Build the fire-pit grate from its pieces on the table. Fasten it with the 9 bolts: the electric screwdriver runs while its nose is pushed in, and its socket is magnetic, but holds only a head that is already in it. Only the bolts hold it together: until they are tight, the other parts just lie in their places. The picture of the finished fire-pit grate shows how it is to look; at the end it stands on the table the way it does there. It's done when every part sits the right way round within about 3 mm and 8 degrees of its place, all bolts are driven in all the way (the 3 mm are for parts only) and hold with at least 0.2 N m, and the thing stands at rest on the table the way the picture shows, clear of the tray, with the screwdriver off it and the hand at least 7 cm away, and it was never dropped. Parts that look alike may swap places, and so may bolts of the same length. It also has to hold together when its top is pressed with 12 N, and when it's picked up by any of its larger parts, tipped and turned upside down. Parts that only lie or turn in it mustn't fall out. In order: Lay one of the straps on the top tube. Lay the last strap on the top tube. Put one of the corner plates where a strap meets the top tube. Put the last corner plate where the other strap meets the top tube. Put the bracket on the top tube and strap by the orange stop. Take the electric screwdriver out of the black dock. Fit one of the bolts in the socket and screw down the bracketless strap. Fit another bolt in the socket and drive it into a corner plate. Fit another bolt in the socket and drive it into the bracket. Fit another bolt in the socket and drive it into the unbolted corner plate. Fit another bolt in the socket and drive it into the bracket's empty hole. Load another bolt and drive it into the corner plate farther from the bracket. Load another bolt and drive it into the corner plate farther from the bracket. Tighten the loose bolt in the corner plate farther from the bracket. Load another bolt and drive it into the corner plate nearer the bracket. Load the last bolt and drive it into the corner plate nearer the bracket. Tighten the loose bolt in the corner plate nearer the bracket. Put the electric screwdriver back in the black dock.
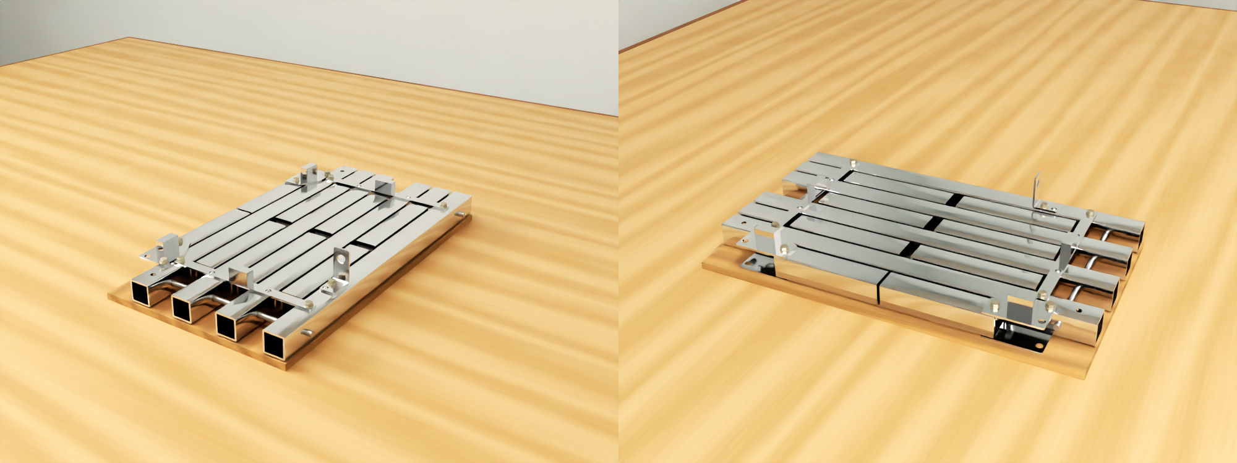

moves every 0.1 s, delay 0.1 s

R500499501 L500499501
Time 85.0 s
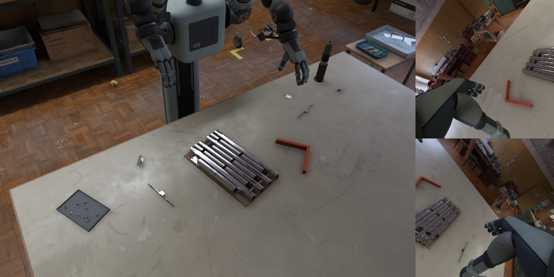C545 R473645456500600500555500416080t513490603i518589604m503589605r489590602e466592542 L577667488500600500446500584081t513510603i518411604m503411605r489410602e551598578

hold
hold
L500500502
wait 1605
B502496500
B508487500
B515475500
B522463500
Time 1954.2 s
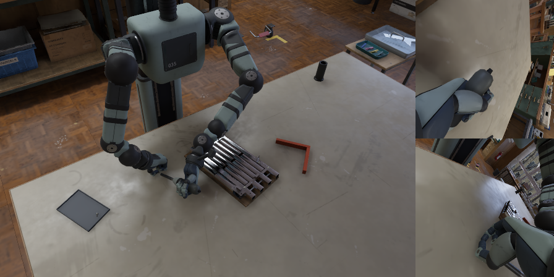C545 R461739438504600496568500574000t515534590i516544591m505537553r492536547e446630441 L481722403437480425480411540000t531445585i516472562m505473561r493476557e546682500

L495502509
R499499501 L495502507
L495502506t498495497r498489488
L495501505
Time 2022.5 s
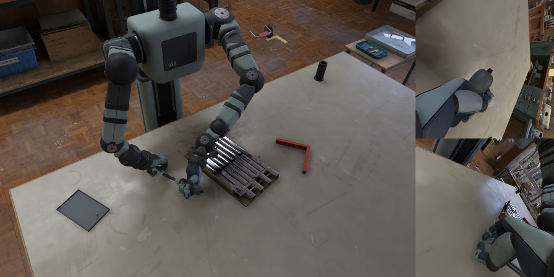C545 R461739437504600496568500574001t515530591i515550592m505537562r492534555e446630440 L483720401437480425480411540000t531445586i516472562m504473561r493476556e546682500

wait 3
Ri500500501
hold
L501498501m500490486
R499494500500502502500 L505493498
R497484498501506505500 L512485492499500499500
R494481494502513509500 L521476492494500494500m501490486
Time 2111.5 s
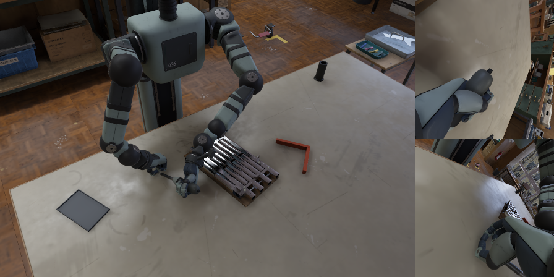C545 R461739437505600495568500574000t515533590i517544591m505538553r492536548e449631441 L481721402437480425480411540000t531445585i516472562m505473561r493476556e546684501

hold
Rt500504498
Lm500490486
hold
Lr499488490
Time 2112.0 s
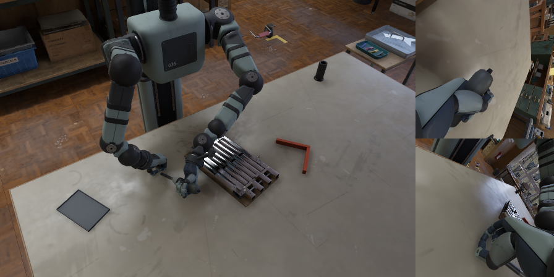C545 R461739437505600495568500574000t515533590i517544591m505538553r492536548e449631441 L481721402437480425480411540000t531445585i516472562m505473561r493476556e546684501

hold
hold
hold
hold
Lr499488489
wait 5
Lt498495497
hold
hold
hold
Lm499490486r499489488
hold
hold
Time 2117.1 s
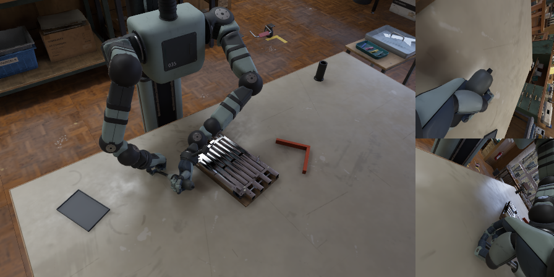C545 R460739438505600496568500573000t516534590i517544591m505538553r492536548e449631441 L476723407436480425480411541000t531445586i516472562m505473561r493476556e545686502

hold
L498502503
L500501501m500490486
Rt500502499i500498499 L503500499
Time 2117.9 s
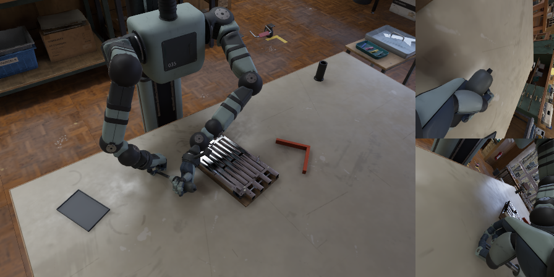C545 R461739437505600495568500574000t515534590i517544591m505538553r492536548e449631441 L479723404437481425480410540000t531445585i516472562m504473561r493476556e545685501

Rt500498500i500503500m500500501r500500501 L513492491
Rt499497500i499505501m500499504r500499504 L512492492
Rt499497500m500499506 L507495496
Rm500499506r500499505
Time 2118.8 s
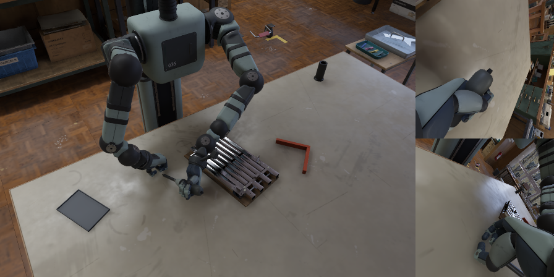C545 R461739438505600495568500574001t515530590i516549592m505536562r492534555e449631441 L484721401437480425480411540000t531445585i516472562m505473561r493476556e546683501

hold
hold
hold
Lm500490486
hold
hold
Lr499489488
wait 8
Lr499488489
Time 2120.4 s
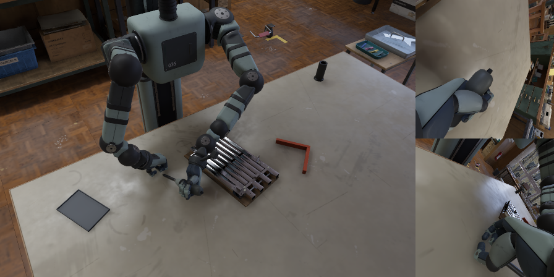C545 R461739438505600495568500574001t515530590i516549592m505536562r492534555e449631441 L484721401437480425480411540000t531445585i516472562m505473561r493476556e546683501

hold
hold
hold
hold
Lm499490486
hold
hold
Lm500490486
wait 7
Lm501490486
hold
hold
hold
hold
hold
Lm500490486
hold
hold
hold
hold
hold
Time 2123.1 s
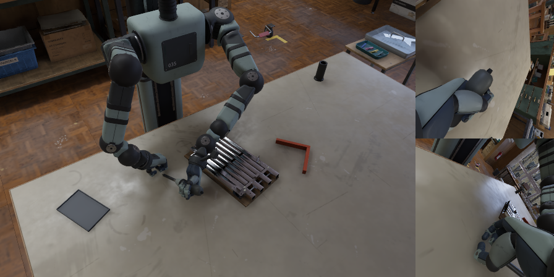C545 R461739438505600495568500574001t515530590i516549592m505536562r492534555e449631441 L484721401437480425480411540000t531445585i516472562m505473561r493476556e546683501

hold
hold
hold
hold
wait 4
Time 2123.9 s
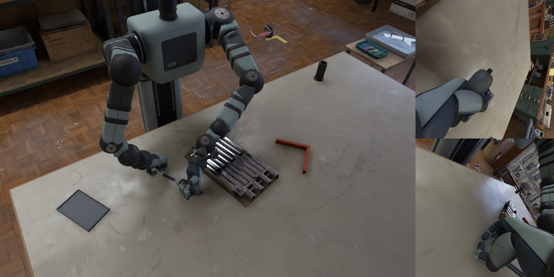C545 R461739438505600495568500574001t515530590i516549592m505536562r492534555e449631441 L484721401437480425480411540000t531445586i516472562m505473561r493476556e546683501

hold
Lm499490486
Lt497493496
hold
hold
hold
Lm500490486
hold
hold
Lm501490486
hold
hold
hold
hold
Lt498494496
hold
hold
hold
Li501492482
hold
hold
Lm500490486
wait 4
Lt497494497
hold
hold
Li502492483
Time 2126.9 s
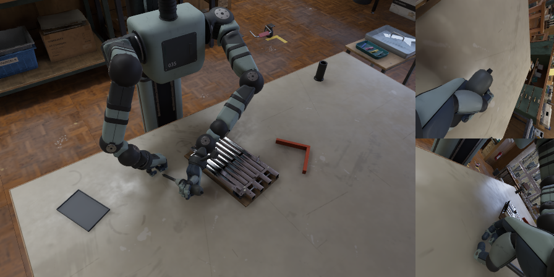C545 R461739438505600495568500574001t515530590i516549592m505536562r492534555e449631441 L484721401437480425480411540000t530445586i516472562m505473561r493476556e546683501

hold
hold
Lm499490485
hold
hold
hold
hold
Lt498494496m500490486
hold
hold
Lm501490486
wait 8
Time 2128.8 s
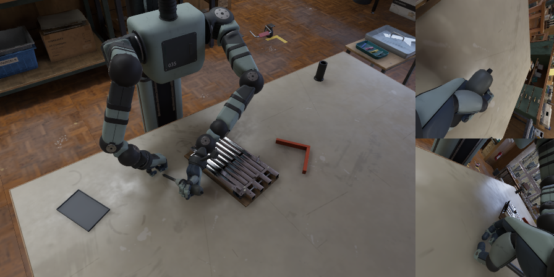C545 R461739438505600495568500574001t515530590i516549592m505536562r492534555e449631441 L484721401437480425480411540000t531445586i516472562m505473561r493476556e546683501

hold
Li502492483
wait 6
Lm500490486
hold
Lr498488489
hold
hold
hold
hold
Lr499488489
hold
hold
hold
hold
hold
Lr499488489
hold
hold
hold
Lm499490486
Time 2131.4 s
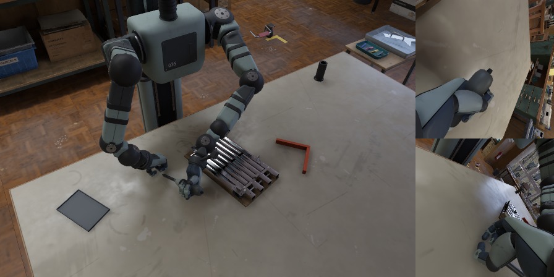C545 R461739438505600495568500574001t515530590i516549592m505536562r492534555e449631441 L484721401437480425480411540000t531445586i516472562m504473561r492476556e546683501

hold
Li503492482
hold
hold
Lt498494496m500490486
hold
hold
Lm501490486
Li502492482
hold
hold
hold
Lr500488489
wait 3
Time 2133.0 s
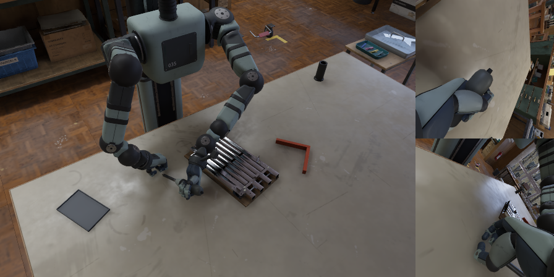C545 R461739438505600495568500574001t515530590i516549592m505536562r492534555e449631441 L484721401437480425480411540000t531445585i517472562m505473561r493476556e546683501

Li501492483
Lt498495497r499488489
hold
Lm500490486r498489489
Lt497495497
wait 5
Lm499490486
hold
hold
hold
hold
Lm500490486
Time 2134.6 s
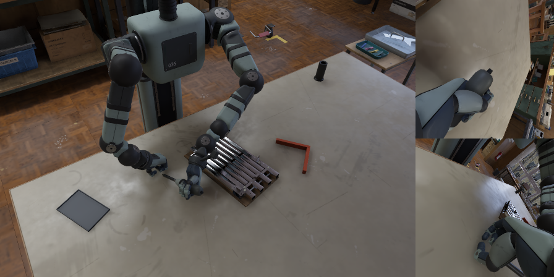C545 R461739438505600495568500574001t515530590i516549592m505536562r492534555e449631441 L484721401437480425480411540000t530445585i516472562m504473561r492476556e546683501

hold
Li502492483m501490486
Lt498494497
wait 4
R500490501 L505491498499500499500r500489488
R499478500e502485507 L512481493498500498500
R495467499 L518467492495499494500
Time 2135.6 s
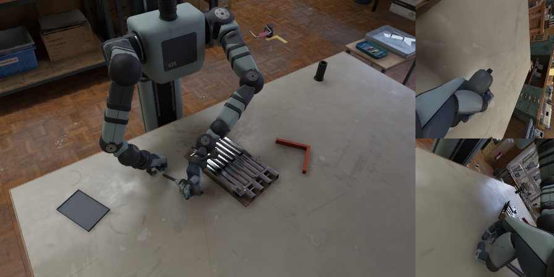C545 R461737437505600495568500574001t515530590i516549592m505536562r492534555e449627442 L485719400437480425479411541000t531445586i516472562m505473561r493476556e547681501

R490462496t500499500i499501500 L521457496490498488500e516479501
R487461494t500497500i499503500 L521450501486497482500
R486464492 L520449506483496479500
R485474491 L518449507481496477500
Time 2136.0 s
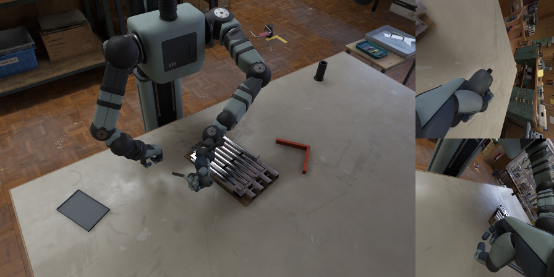C545 R456720434505600495568500574003t515528590i515551592m505536562r492534555e445616447 L494699399435481427458428556000t531445586i516472562m505473561r493476556e555671502

R483485489 L518453507481496476500r499488489
R484495490 L520454506481496476500
R486500492 L523457507482496476500
R492502497 L530470510482496476500t498493496
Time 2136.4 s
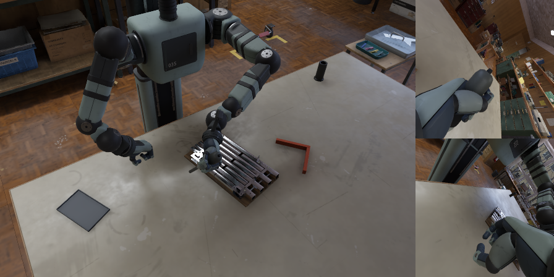C545 R449716430505600495568500574005t515527590i515552592m505536562r492534555e439616447 L502680401433484428435464567000t531445586i516472562m505473561r493476556e560658504

R497500500 L538488514483496477500
L538507515486497480500
L532518513489497483500r498488489
L521524509492498488500
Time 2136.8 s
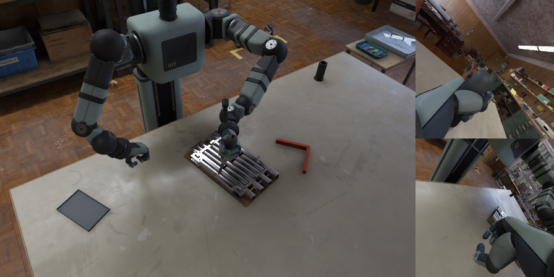C545 R448716430505600495568500574005t515527590i515552592m505536562r492534555e439616446 L516680406433489427427496568000t531445586i516472562m505473561r493476556e564656507

L511524506495499493500
L504521504497500496500
L501516502
L500509501
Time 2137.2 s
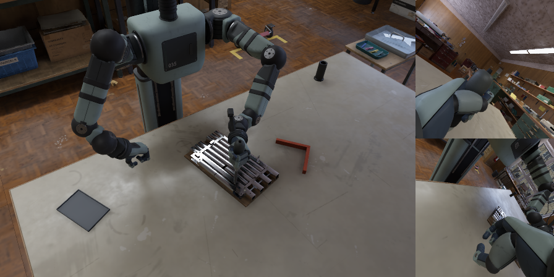C545 R448717429505600495568500574005t515527590i515552592m505536562r492534555e439616446 L520690407433491427426509567000t531445586i516472562m505473561r492476556e563663506

Lt497494495m500490486
L500499502
hold
hold
hold
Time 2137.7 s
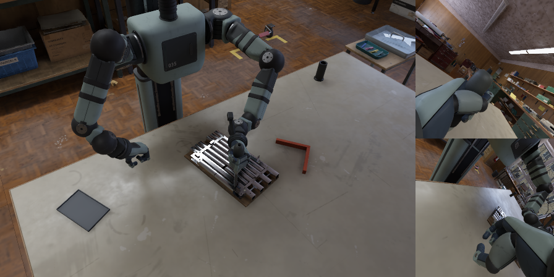C545 R448717429505600495568500574005t515527590i515552592m505536562r492534555e439616446 L520692407433491427426508567000t530445584i516472562m505473561r492476556e562664506

Lr499488489
hold
Lt498495497
hold
Lt498495498
hold
Lm499490486
Li503492483
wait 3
Lm500490486
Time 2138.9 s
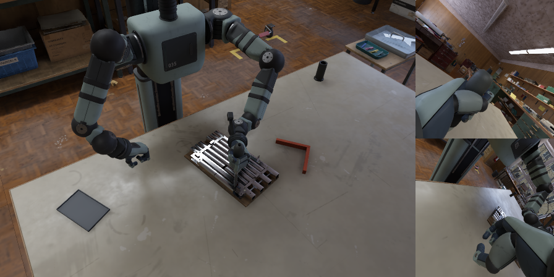C545 R448717429505600495568500574005t515527590i515552592m505536562r492534555e439616446 L520692407433491427426508567000t531445586i517472562m505473561r493476556e562664506

hold
Li502492482
Lm501490486
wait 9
Li501492483m500490486
hold
hold
hold
Lr500488489
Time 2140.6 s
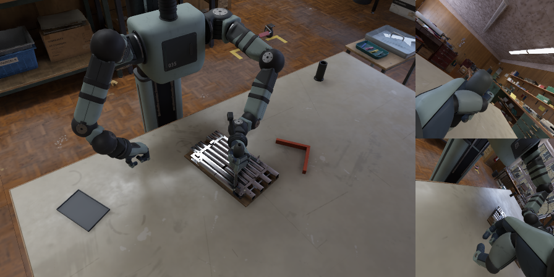C545 R448717429505600495568500574005t515527590i515552592m505536562r492534555e439616446 L520692407433491427426508567000t531445586i516472562m505473561r493476556e562664506

hold
hold
Lr499488489
hold
hold
Li502492483m499490486
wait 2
Lr498488489
Lt497494496
Lm500490486
hold
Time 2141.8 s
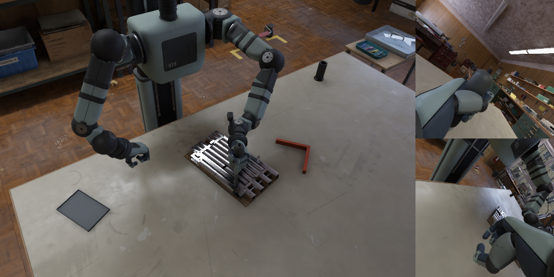C545 R448717429505600495568500574005t515527590i515552592m505536562r492534555e439616446 L520692407433491427426508567000t530445585i516472562m504473561r492476556e562664506

hold
Lm501490486
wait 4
Lr499488489
hold
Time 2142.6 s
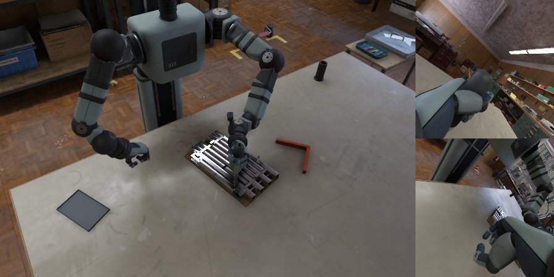C545 R448717429505600495568500574005t515527590i515552592m505536562r492534555e439616446 L520692407433491427426508567000t530445585i516472562m505473561r493476556e562664506

Lt498495497
hold
hold
hold
hold
Lm500490486
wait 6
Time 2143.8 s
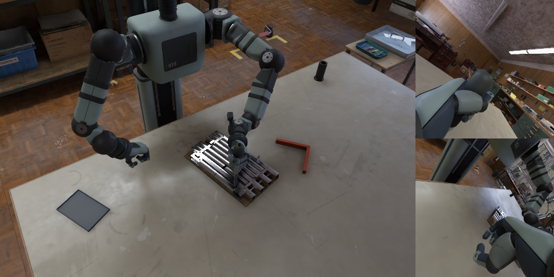C545 R448717429505600495568500574005t515527590i515552592m505536562r492534555e439616446 L520692407433491427426508567000t531445585i516472562m505473561r493476556e562664506

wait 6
Lt498494497
hold
hold
Lm499490486
hold
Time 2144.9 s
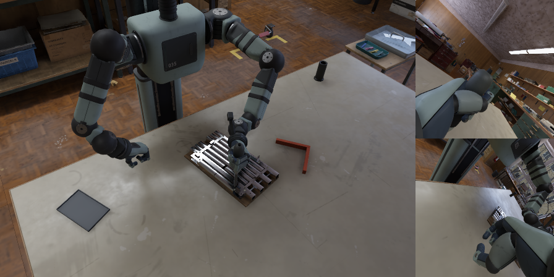C545 R448717429505600495568500574005t515527590i515552592m505536562r492534555e439616446 L520692407433491427426508567000t531445586i516472562m504473561r493476556e562664506

hold
hold
hold
Lm500490486
hold
Lm501490486
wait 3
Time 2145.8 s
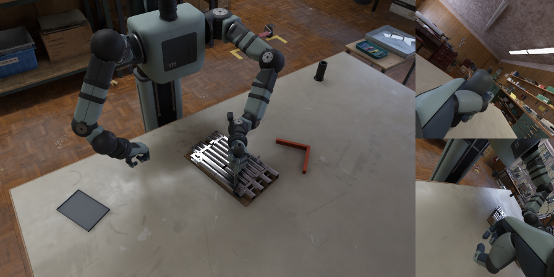C545 R448717429505600495568500574005t515527590i515552592m505536562r492534555e439616446 L520692407433491427426508567000t531445586i516472562m505473561r493476556e562664506

hold
Lt498494496
hold
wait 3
Lr500488489
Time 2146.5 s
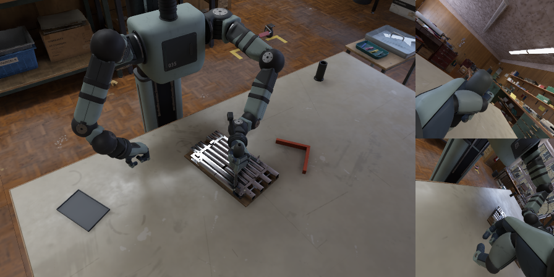C545 R448717429505600495568500574005t515527590i515552592m505536562r492534555e439616446 L520692407433491427426508567000t531445586i516472562m505473561r493476556e562664506

hold
hold
Lr499488489
hold
hold
hold
Lm500490486
Lt497494496r498488489
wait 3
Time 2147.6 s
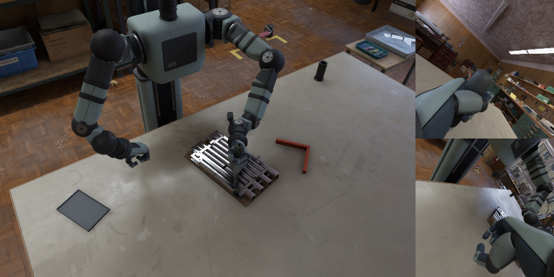C545 R448717429505600495568500574005t515527590i515552592m505536562r492534555e439616446 L520692407433491427426508567000t531445585i516472562m505473561r493476556e562664506

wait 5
Lm499490486
Lt498494497
hold
hold
hold
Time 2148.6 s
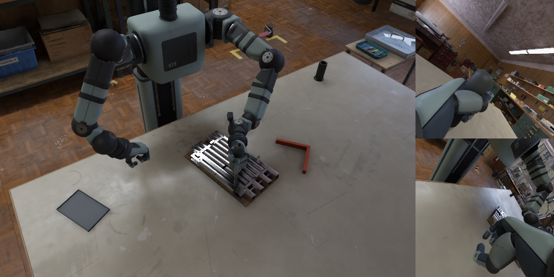C545 R448717429505600495568500574005t515527590i515552592m505536562r492534555e439616446 L520692407433491427426508567000t531445586i517472562m504473561r493476556e562664506

Li503492483m500490486r499488489
hold
Lm501490486
hold
hold
Li502492483
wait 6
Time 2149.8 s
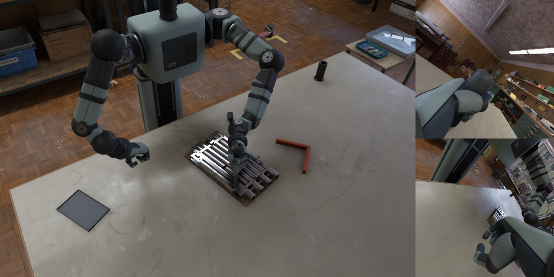C545 R448717429505600495568500574005t515527590i515552592m505536562r492534555e439616446 L520692407433491427426508567000t531445586i517472562m505473561r493476556e562664506

hold
hold
Li501492483
hold
Lm500490486
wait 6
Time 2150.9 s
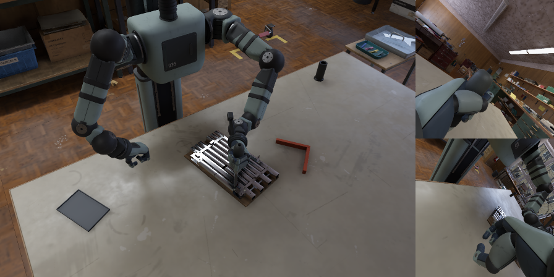C545 R448717429505600495568500574005t515527590i515552592m505536562r492534555e439616446 L520692407433491427426508567000t531445586i516472562m505473561r493476556e562664506

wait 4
Lt497494496i502492483
hold
Lm499490486
hold
hold
hold
Lt498494496m500490486
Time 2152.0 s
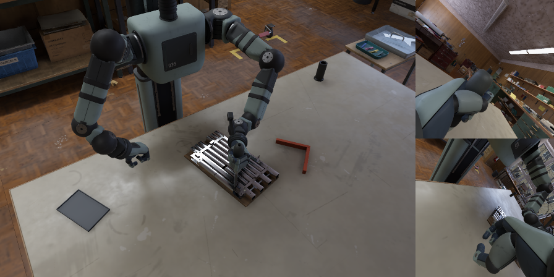C545 R448717429505600495568500574005t515527590i515552592m505536562r492534555e439616446 L520692407433491427426508567000t530445585i516472562m504473561r493476556e562664506

hold
hold
hold
Lm501490486
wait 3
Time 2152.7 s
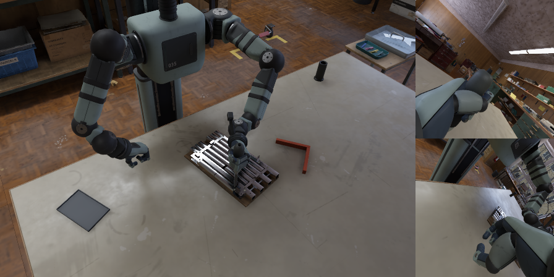C545 R448717429505600495568500574005t515527590i515552592m505536562r492534555e439616446 L520692407433491427426508567000t531445585i516472562m505473561r493476556e562664506

Lt498495497
hold
hold
hold
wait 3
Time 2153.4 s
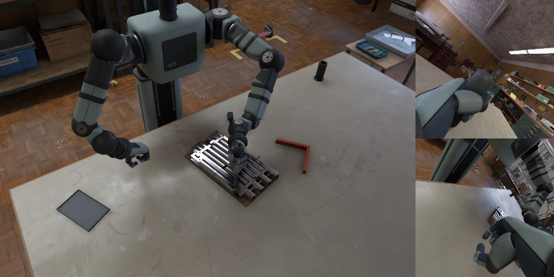C545 R448717429505600495568500574005t515527590i515552592m505536562r492534555e439616446 L520692407433491427426508567000t531445585i516472562m505473561r493476556e562664506

Lm500490486
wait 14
Lm499490486
hold
hold
hold
Lm500490486
hold
